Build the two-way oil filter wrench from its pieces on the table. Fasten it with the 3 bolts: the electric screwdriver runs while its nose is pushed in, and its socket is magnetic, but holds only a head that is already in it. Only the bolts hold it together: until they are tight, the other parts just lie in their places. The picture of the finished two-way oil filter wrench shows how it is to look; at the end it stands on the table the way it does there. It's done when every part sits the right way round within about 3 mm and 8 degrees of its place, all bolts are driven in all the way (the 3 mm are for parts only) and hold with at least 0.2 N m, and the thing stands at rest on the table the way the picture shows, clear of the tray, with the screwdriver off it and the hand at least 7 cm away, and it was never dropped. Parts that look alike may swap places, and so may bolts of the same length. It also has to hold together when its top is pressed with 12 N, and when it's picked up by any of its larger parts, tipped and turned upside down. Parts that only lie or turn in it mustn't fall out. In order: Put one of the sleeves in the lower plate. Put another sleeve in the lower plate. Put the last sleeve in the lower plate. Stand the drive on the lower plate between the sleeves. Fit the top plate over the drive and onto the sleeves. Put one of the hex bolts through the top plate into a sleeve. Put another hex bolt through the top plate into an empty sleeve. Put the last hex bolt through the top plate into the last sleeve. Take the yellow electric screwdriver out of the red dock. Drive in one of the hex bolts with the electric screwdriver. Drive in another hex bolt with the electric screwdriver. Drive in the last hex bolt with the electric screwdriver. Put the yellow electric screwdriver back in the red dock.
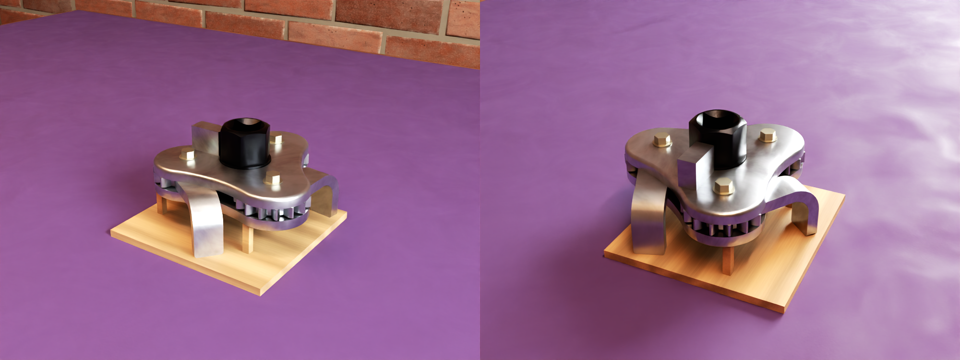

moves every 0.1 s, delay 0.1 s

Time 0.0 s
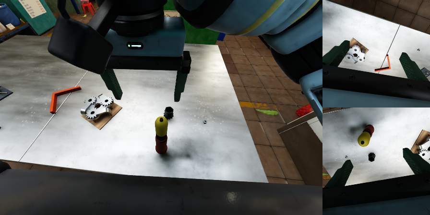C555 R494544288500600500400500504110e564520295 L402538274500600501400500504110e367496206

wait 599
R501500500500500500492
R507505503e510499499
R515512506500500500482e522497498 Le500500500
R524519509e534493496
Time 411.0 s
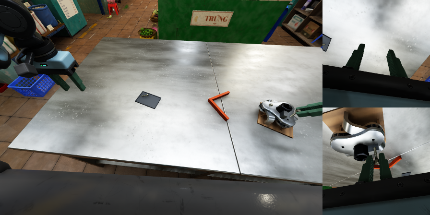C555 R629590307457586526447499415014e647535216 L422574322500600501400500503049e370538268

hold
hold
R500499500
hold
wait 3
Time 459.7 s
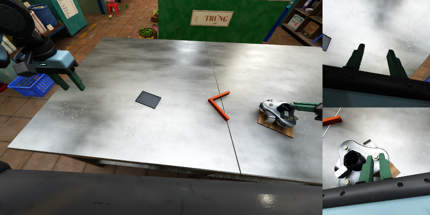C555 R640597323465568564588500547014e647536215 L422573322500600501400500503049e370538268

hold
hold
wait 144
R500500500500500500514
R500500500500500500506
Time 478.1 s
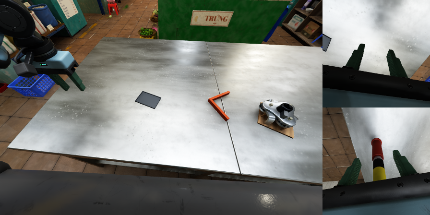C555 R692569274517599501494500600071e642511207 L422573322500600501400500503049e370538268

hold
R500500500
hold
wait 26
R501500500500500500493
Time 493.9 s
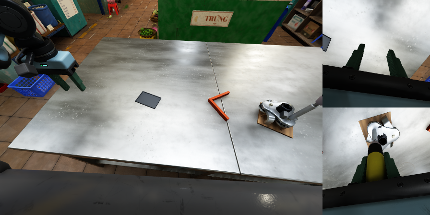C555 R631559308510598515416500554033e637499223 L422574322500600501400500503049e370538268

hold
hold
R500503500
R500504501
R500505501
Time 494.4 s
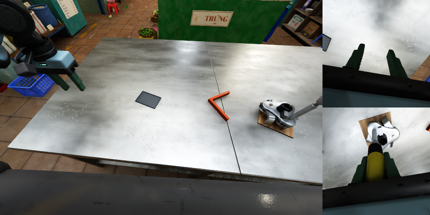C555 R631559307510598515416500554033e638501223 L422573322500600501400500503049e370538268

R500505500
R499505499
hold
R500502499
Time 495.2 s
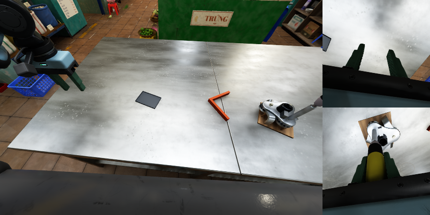C555 R631560307510598516416500554033e638502223 L422573322500600501400500503049e370538268

R501505501
hold
R500505500
R499505499
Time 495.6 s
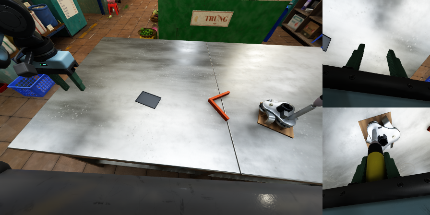C555 R631561308510598515416500554033e638502223 L422573322500600501400500503049e370538268

hold
hold
hold
hold
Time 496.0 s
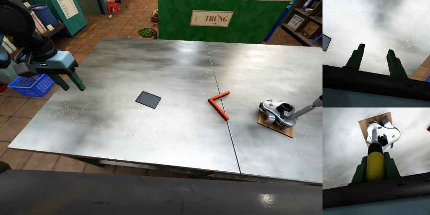C555 R631561307510598515416500554033e638502223 L422573322500600501400500503049e370538268

Re503506501
R500505500
R500506500
hold
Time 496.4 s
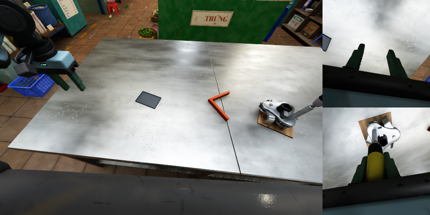C555 R631561308510598515416500554033e639503223 L422573322500600501400500503049e370538268

hold
R500505499
hold
R500506500
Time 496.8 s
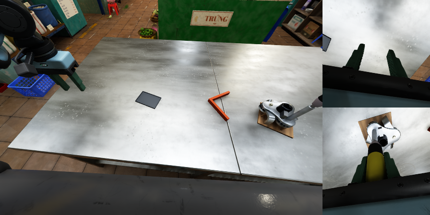C555 R631562308510598515416500554033e639503223 L422574322500600501400500503049e370538268

hold
hold
R500505499
R500506499
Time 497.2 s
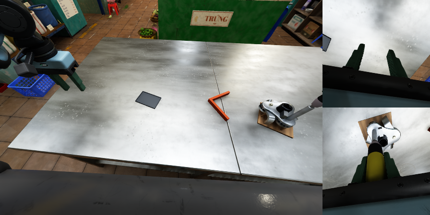C555 R631562308510598515416500554033e639503224 L422573322500600501400500503049e370538268

hold
hold
R500506500
hold
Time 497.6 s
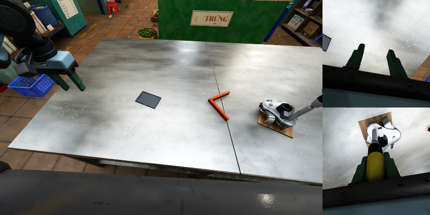C555 R631562308510598515416500554033e639503224 L422573322500600501400500503049e370538268

hold
hold
R500506499
hold
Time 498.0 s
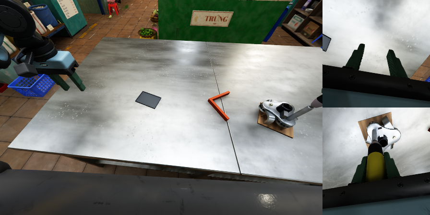C555 R631563308510598515416500554033e639503224 L422573322500600501400500503049e370538268

hold
hold
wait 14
R500503500
R500496500
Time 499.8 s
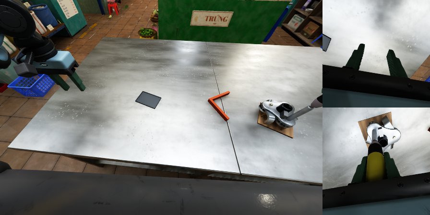C555 R631562308510598515416500554033e639503224 L422573322500600501400500503049e370538268

R500489500
R499484501
R497478505
R492478515
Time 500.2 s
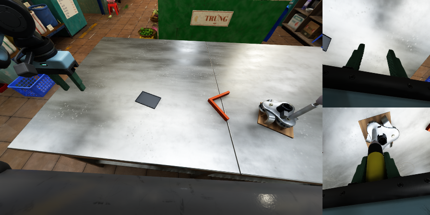C555 R630556308509599515416500554033e637500224 L422573322500600501400500503049e370538268

R487482525
R483488532499500501500
R483495532
R486503524
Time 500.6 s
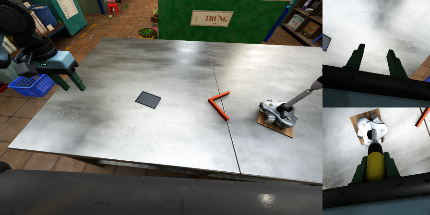C555 R624551321508599513416500554033e630493237 L422573322500600501400500503049e370538268

R492506514
R497503506
hold
hold
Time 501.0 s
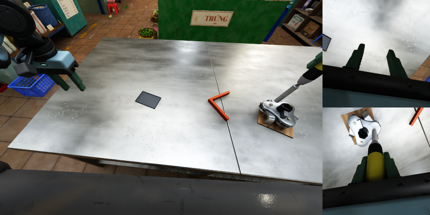C555 R621553325508599514416499554033e628492241 L422573322500600501400500503049e370538268

hold
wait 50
R500501500
R500505500
R500509500501500499500
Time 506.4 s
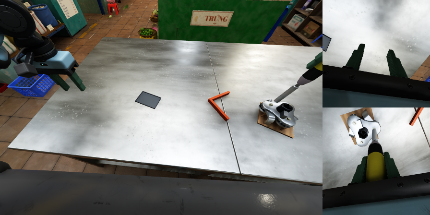C555 R622554325508599514416500554033e628492241 L422573322500600501400500503049e370538268

R499509500
R499507500
R500504500
R500503500
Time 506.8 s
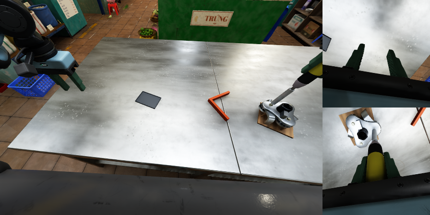C555 R622558325509599515416500554033e628493241 L422573322500600501400500503049e370538268

hold
R500501499
R500502499
R499502500
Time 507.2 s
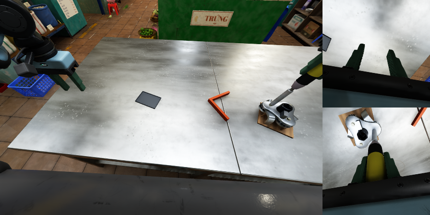C555 R622559325509598515416500554033e629494241 L422573322500600501400500503049e370538268

R499502500
hold
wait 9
R500504500
R500505501
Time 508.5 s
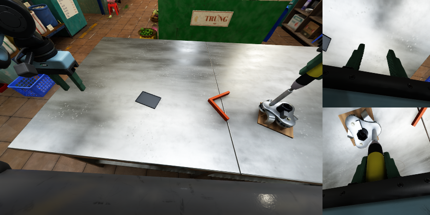C555 R621559325510598515416500554033e629494241 L422573322500600501400500503049e370538268

hold
R499504500
R499505499
R499505498
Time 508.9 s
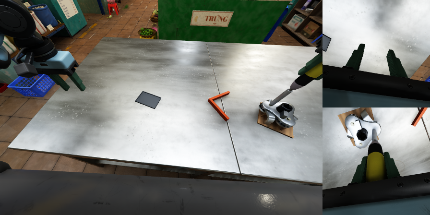C555 R621559325510598515416500554033e629494242 L422573322500600501400500503049e370538268

R500505498
R501505498
R501503499
R501504499
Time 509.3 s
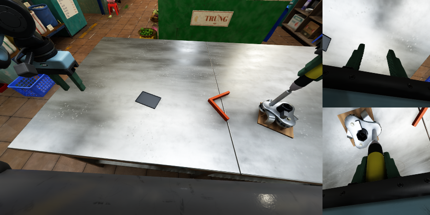C555 R621560325510598516416500554033e629494241 L422573322500600501400500503049e370538268

R501505500
R501505500
R500505500
R499505500
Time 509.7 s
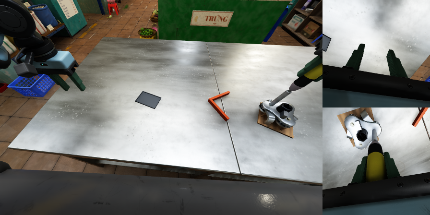C555 R622561325510598515416500554033e629494241 L422573322500600501400500503049e370538268

hold
R500505499
hold
hold
